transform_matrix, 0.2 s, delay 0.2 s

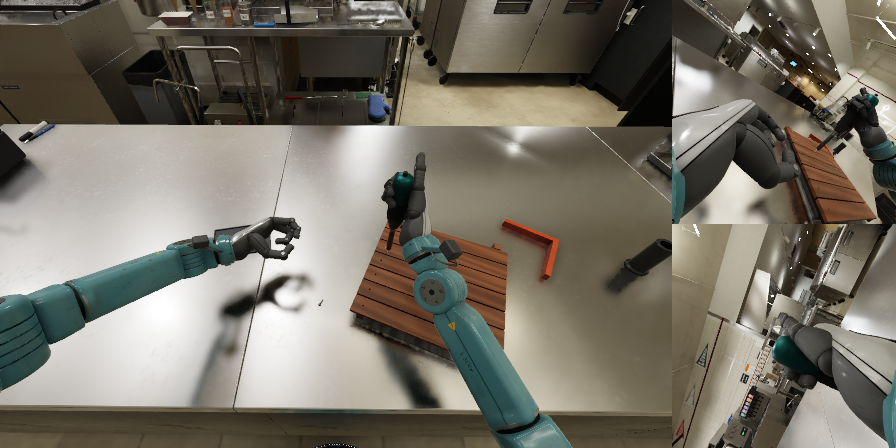R 556 -74 269, 47 79 40, 86 -50 -2, 0, tips 66 96 78, 20 29 81, 5 25 66. L 525 80 112, -29 -95 -13, -96 30 -1, 8, tips 18 -30 106, 18 -64 107, 6 -44 74. Base. Head 0 48. Camera 151 0 591, 67 0 -74, 0 -100 0
right matrix: -0.185 0.863 0.470 0.556 -0.359 -0.505 0.785 -0.074 0.915 -0.024 0.403 0.269; gripper: 0.000; thumb: 0.066 0.096 0.078; index: 0.020 0.029 0.081; middle: 0.005 0.025 0.066
left matrix: -0.048 -0.955 -0.292 0.525 -0.116 0.296 -0.948 0.080 0.992 -0.012 -0.125 0.112; gripper: 0.008; thumb: 0.018 -0.030 0.106; index: 0.018 -0.064 0.107; middle: 0.006 -0.044 0.074
base: 0.000 0.000 0.000
head: -0.001 0.839

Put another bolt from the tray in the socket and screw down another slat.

right matrix: -0.179 0.864 0.471 0.558 -0.353 -0.504 0.789 -0.063 0.918 -0.025 0.395 0.248; thumb: 0.065 0.096 0.080; index: 0.021 0.030 0.070; middle: 0.005 0.029 0.060
left matrix: -0.111 -0.941 -0.320 0.553 -0.296 0.339 -0.893 0.000 0.949 -0.004 -0.316 0.102; index: 0.018 -0.063 0.107
